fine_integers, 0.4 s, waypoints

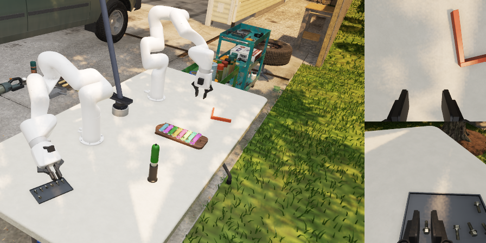R 163 -678 44, 83 -26 -50, -30 -96 0, 15. L 390 301 150, 0 0 -100, 100 4 0, 45. Camera 1058 -1475 1010, -35 80 -49, 88 46 12
16250,-67799,4408,25628,-3850,14862,1503,38971,30130,14966,21741,22676,-25,4466

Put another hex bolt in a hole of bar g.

16390,-68015,2932,25707,-3777,14827,1503,38962,30148,14973,21734,22686,-1,4466
